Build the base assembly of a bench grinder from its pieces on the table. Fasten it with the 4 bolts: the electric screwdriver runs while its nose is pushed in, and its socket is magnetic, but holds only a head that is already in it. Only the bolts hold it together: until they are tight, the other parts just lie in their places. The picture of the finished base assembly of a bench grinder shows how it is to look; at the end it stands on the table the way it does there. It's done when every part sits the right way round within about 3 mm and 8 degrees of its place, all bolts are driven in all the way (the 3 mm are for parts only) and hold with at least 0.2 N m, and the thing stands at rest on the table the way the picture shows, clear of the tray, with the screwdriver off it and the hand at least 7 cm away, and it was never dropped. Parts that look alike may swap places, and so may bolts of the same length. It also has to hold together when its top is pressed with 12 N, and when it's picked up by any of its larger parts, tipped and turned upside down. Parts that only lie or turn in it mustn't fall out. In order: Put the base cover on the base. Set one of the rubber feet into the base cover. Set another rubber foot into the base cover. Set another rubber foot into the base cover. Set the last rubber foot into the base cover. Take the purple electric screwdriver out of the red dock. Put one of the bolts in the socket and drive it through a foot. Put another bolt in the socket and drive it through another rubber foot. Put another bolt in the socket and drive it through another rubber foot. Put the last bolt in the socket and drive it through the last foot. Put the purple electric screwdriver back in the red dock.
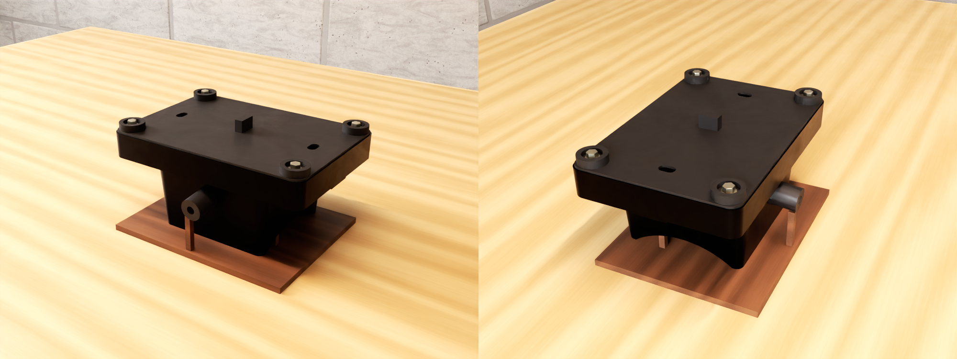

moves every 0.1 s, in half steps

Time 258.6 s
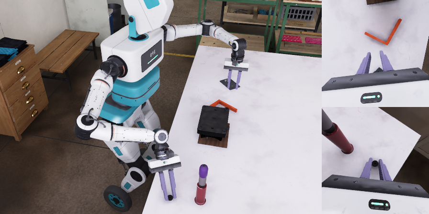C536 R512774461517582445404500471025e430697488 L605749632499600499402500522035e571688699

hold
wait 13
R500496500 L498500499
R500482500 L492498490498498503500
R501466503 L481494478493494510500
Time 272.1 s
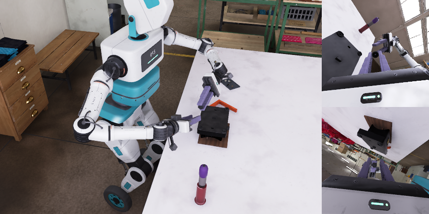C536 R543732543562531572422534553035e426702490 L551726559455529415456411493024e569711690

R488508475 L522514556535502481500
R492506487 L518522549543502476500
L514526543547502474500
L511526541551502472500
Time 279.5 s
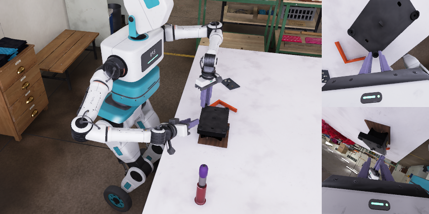C536 R541733540562531572422534553035e425701490 L561749590500600500422500438024e577676664

L500508500499500504500
L500510500
L501508498499500504500
L500506500
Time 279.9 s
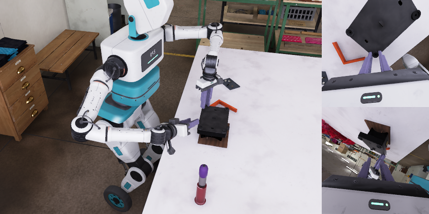C536 R541733540562531572422534553035e425701490 L561750590496600500422497438024e577677664

L500502500499500502500
hold
hold
Le502510501
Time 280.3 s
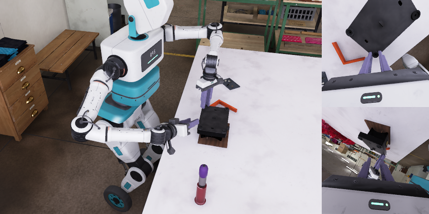C536 R541733540562531572422534553035e425701490 L561750590496600499422496438024e577678665

Re501496498
Le499504502
hold
R501496498
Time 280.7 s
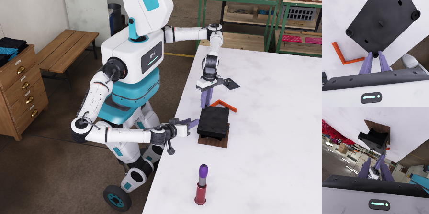C536 R541733540562531572422534553035e425702490 L561750590496600499422496438024e577679665

hold
hold
hold
hold
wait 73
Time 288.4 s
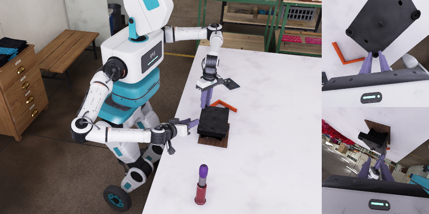C536 R541733540562531572422534553035e425702490 L561750590496600499422496438024e577679665

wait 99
L500500500500500500514
L500500500500500500510
hold
hold
hold
hold
hold
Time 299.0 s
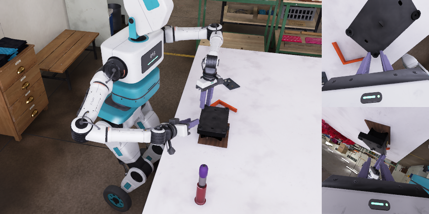C536 R541733540562531572422534553035e425702490 L561750590496600499422496438034e577679665

R500502493495500504500 L500488500
R501504484488500506500 L502472501
R503504471475500512500 L505454503
R505506457463500518505 L510444510
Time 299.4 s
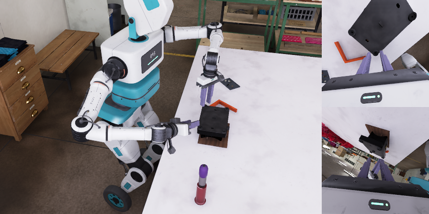C536 R542734537560541568420535549035e426700489 L561745590496600499422496438034e577676665

R505506447456500521500 L526450525
R505506440451500522509 L542464541
R504504437447500524500 L556478553
R504502437447500524504 L563490560
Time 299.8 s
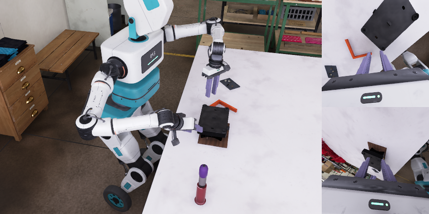C536 R543735524551571548414537536044e434696487 L570736598496600499422496438034e576673674

R503500436449502525500 L568500564
R503498436449502525503 L568504564
R503496436447500524500 L566506562
R501494435447500524506 L565506564
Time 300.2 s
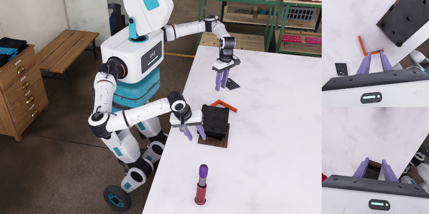C536 R543734510536592515408532523051e447691487 L584737612496600499422496438034e575676687

R502494433447500524500 L567504565
R502494433449500525500e566470509 L565502564e487500540
R502494433449500525500 L562500557
R500492432447498524500 L555498550
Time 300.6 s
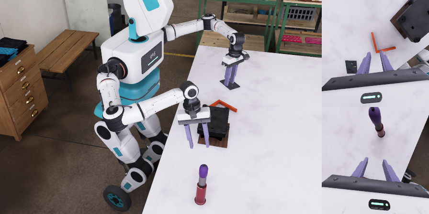C536 R544733495518596478403522513057e461686489 L598737626496600499422496438034e572677696

R502492431449498525500 L540498537
R502492431449500525500 L523498523
R501498428450500524500 L512498511
R502504426454500522500e536488515
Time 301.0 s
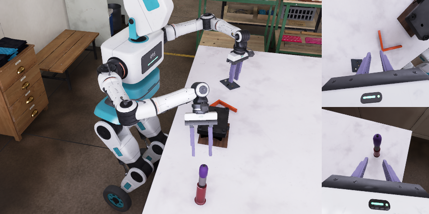C536 R544731479502582443400507507057e472682492 L605737632496600499422496438034e571677698

R500514437467500516500e522486510
R500520454480498508500
R499520470491498503500
R499512487
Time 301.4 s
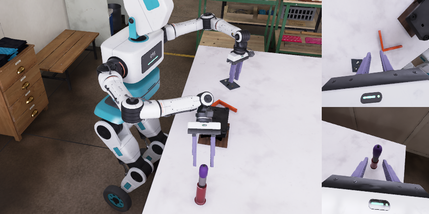C536 R544734468496571429400500506057e475681494 L605737632496600499422496438034e571676698

hold
R500502500500500500500
hold
hold
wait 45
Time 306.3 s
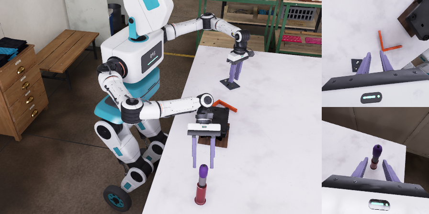C536 R544735468496571429400500506057e475682494 L605737632496600499422496438034e571676698

R499512487
R498526474
R497534466
R497532466
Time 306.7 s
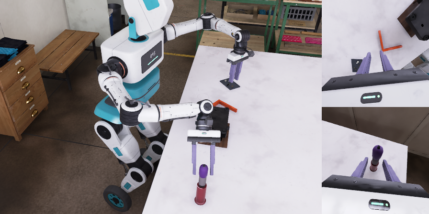C536 R544740462496571429400500506057e474684493 L605737632496600499422496438034e571676698

R497532466
R497532469500500500460
R498522479500500500460
R500508493500500500460
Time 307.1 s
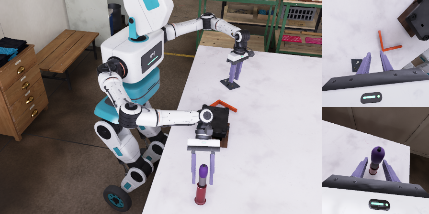C536 R543746457496571429400500506057e473686492 L605737632496600499422496438034e571676698

hold
hold
R500500500500500500465
hold
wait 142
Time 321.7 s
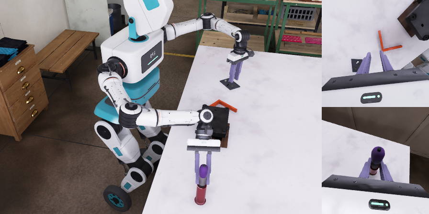C536 R543746457495571429400500506029e473686493 L605737632496600499422496438034e571676698

R500490500 L503504507500504500500
R500474500 L504510515500508500495
R500454500 L509522533498520499500
R499442502 L513532552499532497487
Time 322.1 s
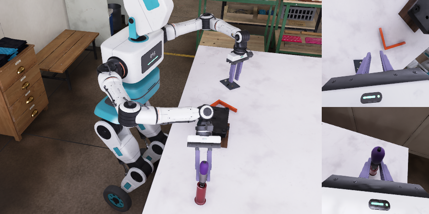C536 R543739457496571429400500506029e472684492 L606740637496600499415497447034e570678701

R499436502 L517540570499540497500
R500434500 L521544580499546497479
R500434500 L521546582499550497500
R500436500 L523544584499552497497
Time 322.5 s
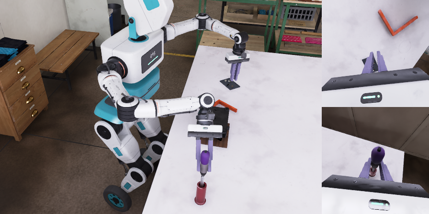C536 R543725457496571430400500506029e472678492 L610750654498600500402498480010e565682712

R500446500 L523544584499552497500
R502458501 L521548582499550497500
R502474501 L518554576501544498500
L518560566501538498500
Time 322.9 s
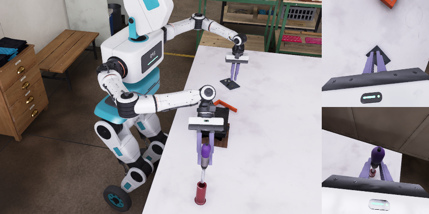C536 R543718457495571430400500506029e472675493 L615761672499600500401499515010e559685720

R500498500 L513558545498528499500
L507552525498516499500
L503536509
L501520503501502498500
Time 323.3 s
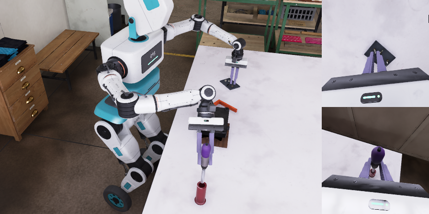C536 R543718457495571429400500506029e472675493 L616771677500600499403500526010e558688721

L500508500
hold
hold
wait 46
L500502500
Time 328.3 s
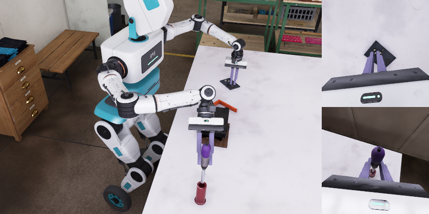C536 R543718457495571429400500506029e472675493 L616771677500600500403500526010e558688721

L500508500
L500514500500502500500
L500516500
L500514500500502500490
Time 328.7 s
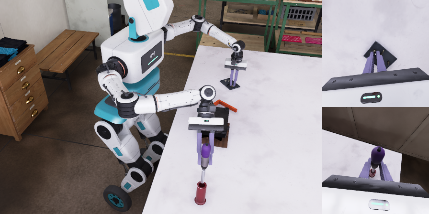C536 R543718457495571429400500506029e472675493 L616774677500600500404500527010e558689721

hold
hold
hold
hold
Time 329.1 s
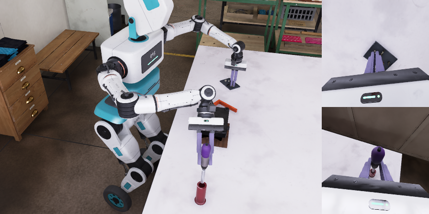C536 R543718457495571429400500506029e472675493 L616775677500600500404500527004e558689721

hold
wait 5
Le497518501
hold
hold
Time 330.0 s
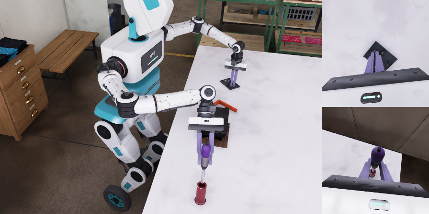C536 R543718457495571429400500506029e472674493 L616775677500600500404500527004e558691721

hold
hold
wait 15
R501498503500498500500 L500498500
R505496511500492500500 L500486500
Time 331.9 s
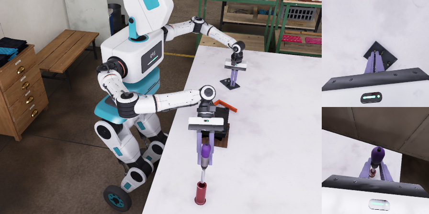C536 R543718457496571429400500506029e472674493 L616775677500600500404500527004e558691721

R513492523500484500500 L500468500
R527488545500470500500 L497446491497500501500
R540486569500456500500 L492430480495500504500
R545484587500446500500 L488426458488500506500
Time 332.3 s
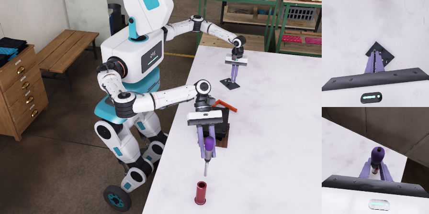C536 R549716467512571430401500483029e469674492 L616764674499600498404500527004e557689722

R548484593500442500500 L482432434481500506500
R548484596500440500500 L478440419478502507500
R547482601502440501500 L476448411474502509500
R547482601502440501500 L474458404472502510500
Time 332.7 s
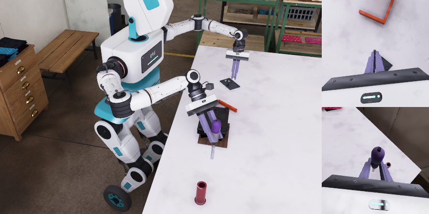C536 R559713488541571442419499442029e466672491 L611750658494598482404499528004e559687720

R549480602501438498500 L473464401472502510500
R548480603501438498500 L473468399472502510500e514498483
R544480605500438500500 L471472398469500510500
R544482605500438500500 L471476398469500510500
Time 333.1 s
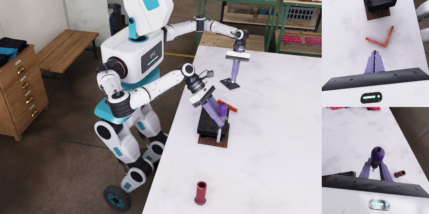C536 R569709511562571467454499411029e466672491 L605743636487591461404499529004e562688716

R544482605501440498500 L471480398469502510500
R541484599503442499500e517496507 L472484396467502509500
R536484593502446501500 L472488396466502511500
R528484575501456498500 L471490398466502511500
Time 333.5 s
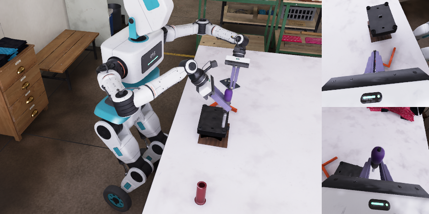C536 R578705533570571497496500400029e470672493 L599739613479578441405498531004e565691710

R519490557501468498500 L471494398469500510500
R510494531501482498500 L471496398469500510500e514526469
R504498512 L473498399469500510500
R502498501500498500500 L474500400469500510500
